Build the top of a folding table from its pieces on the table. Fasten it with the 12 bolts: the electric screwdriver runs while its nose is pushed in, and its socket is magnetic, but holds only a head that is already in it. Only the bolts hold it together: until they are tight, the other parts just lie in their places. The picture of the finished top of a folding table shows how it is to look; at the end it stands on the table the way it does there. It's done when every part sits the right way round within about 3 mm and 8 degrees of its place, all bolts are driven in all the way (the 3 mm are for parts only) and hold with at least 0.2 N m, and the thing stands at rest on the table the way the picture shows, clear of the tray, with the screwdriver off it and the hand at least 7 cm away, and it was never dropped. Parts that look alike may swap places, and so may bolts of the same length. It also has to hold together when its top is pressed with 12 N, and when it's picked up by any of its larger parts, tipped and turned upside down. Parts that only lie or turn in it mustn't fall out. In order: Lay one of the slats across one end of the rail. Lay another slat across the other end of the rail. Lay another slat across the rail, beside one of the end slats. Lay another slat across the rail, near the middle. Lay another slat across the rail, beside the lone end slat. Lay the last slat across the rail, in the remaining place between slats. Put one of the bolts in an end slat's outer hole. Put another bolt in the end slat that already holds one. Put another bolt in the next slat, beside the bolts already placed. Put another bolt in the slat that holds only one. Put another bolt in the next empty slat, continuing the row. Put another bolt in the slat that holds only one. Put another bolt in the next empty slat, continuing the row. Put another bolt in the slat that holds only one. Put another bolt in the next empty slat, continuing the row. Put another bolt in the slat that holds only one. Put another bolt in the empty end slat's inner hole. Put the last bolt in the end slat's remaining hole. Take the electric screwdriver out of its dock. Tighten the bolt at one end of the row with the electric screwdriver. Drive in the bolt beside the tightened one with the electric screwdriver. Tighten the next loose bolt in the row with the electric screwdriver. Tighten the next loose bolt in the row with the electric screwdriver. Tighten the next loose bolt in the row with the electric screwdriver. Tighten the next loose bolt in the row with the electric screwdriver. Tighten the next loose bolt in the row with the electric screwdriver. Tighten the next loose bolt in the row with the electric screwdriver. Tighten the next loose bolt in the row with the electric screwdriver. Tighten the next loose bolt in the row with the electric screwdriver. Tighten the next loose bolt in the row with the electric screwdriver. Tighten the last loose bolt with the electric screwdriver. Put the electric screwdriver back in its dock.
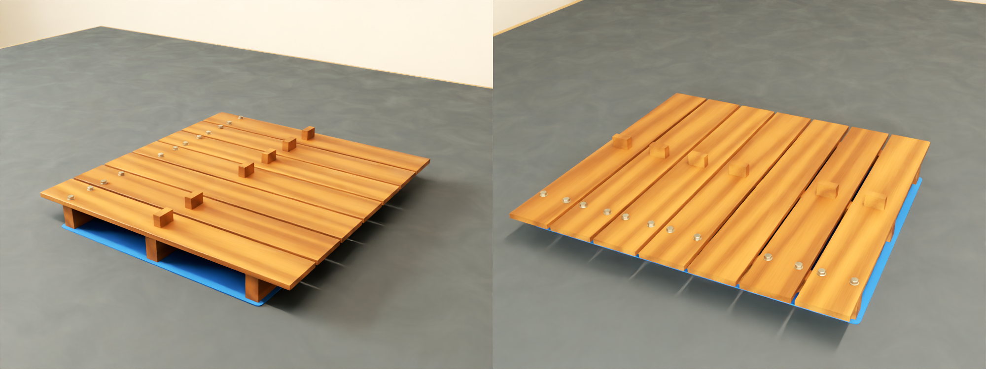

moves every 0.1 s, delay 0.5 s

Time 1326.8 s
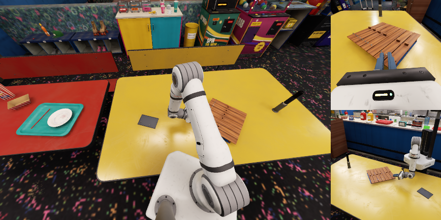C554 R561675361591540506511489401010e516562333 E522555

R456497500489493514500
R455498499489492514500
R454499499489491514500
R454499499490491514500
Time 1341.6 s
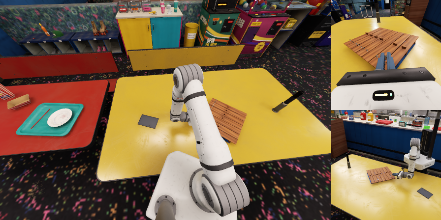C555 R571678357596527507507500400006e521572340 E522555

R500500499
hold
hold
hold
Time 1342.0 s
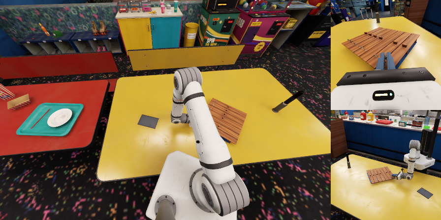C555 R572681357596526507507501400006e521574341 E522555

hold
hold
hold
hold
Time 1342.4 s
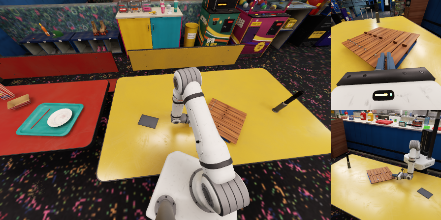C555 R572681356596526507507501400006e521574341 E522555

R500500500
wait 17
R500500501
R499502502
R499504503
R499504502
R500503501
R500503500
R500503500
R500502501
R500501501
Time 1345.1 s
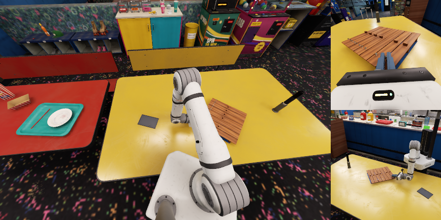C555 R572682357596526506506501400006e521576342 E522555

hold
R499501500
hold
R499500499
